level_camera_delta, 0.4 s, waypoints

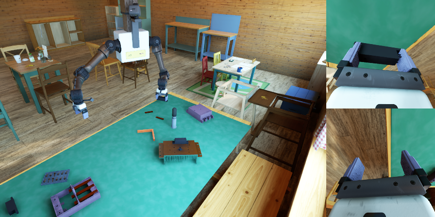R -624 831 1253, 0 100 0, 79 0 -61, 94. L -9 930 1697, -1 100 0, -93 -1 36, 88. Base. Camera 1024, 0 53 85, 100 0 0

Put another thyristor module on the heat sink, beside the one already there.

R503495503500499500500 L500350500500500500490 B500500500
